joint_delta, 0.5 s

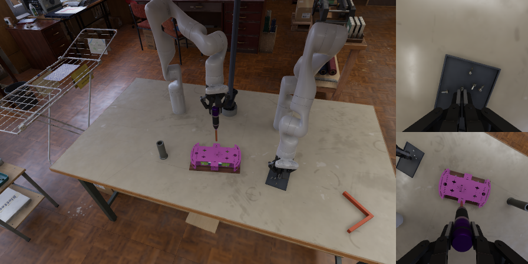R joints 26 24 -36 82 15 78 -37, 355 13 1057, 0 0 -100, 43 -91 1, 31. L joints -11 37 -11 120 18 24 -22, 431 347 788, 0 1 -100, 13 -99 -1, 2. Camera 1136 250 1712, -66 -28 -69, -32 94 -8

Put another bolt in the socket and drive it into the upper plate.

R502501500493500509500483 L488472484493487537512498
